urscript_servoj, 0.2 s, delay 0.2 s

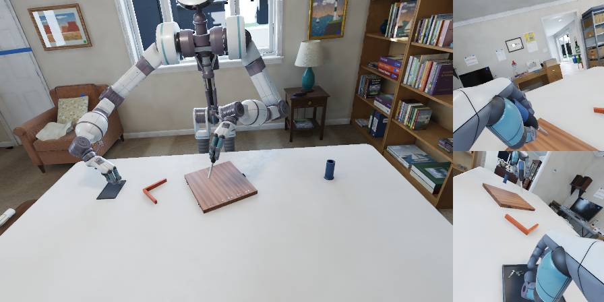R joints 9 57 -12 85 101 -61 -72, 515 -485 26, 0 13 -99, 52 85 11, 0, tips 24 43 134, 27 73 136, 9 55 93. L joints 7 27 -27 129 1 -55 45, 544 60 178, 36 -32 -88, -92 3 -39, 21, tips 21 -37 153, 33 -80 155, 8 -76 154. Torso joints 562. Base. Camera 1546 199 760, -87 -7 -49, -4 100 -9
servoj([0.1518, 0.9970, -0.2162, 1.4787, 1.7640, -1.0597, -1.2537]) # right
rq_move(254) # right
set_thumb([0.024, 0.043, 0.134]) # right
set_index([0.027, 0.073, 0.136]) # right
set_middle([0.009, 0.055, 0.093]) # right
servoj([0.1230, 0.4765, -0.4707, 2.2527, 0.0153, -0.9575, 0.7771]) # left
rq_move(210) # left
set_thumb([0.021, -0.037, 0.153]) # left
set_index([0.033, -0.080, 0.155]) # left
set_middle([0.008, -0.076, 0.154]) # left
set_torso([0.562])
set_base([0.000, 0.000, 0.0000])

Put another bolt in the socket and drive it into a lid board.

servoj([0.3003, 0.9527, -0.2923, 1.3581, 1.7865, -1.2899, -1.4870]) # right
rq_move(255) # right
set_thumb([0.024, 0.044, 0.133]) # right
set_index([0.026, 0.074, 0.136]) # right
set_middle([0.009, 0.055, 0.092]) # right
servoj([0.1227, 0.4777, -0.4700, 2.2537, 0.0177, -0.9572, 0.7775]) # left
rq_move(242) # left
set_thumb([0.026, -0.069, 0.141]) # left
set_index([0.030, -0.058, 0.147]) # left
set_middle([0.009, -0.065, 0.150]) # left
